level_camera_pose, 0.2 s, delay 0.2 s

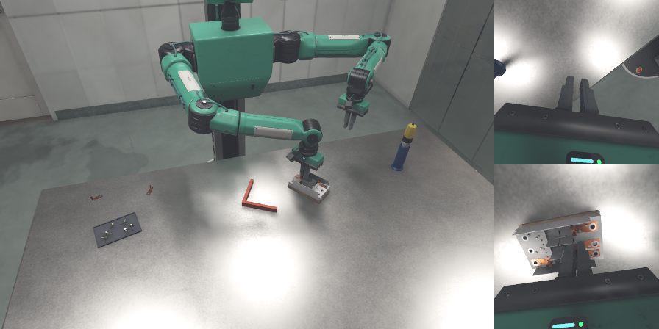R 214 889 962, 0 100 0, -77 0 64, 4. L 410 791 1162, 0 100 0, -77 -1 64, 11. Base. Camera 943, 0 65 76, 100 1 0
R553722490500600500423500564004 L602698541500600500423499564011 B500500500

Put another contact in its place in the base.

R553723490500600500423500564004
